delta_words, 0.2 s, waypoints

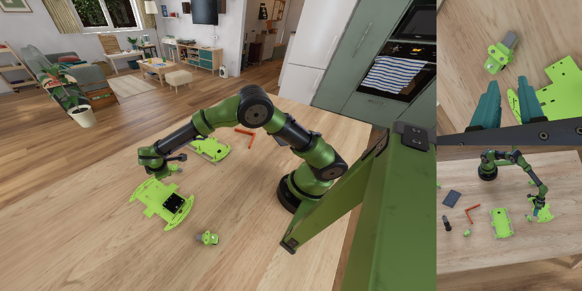R -228 496 386, -14 89 44, 43 45 -78, 26. Camera 553, 0 67 74, 100 0 0

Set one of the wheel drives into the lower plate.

R up 1 away 2 tipaway 1 cw 13 tipleft 8
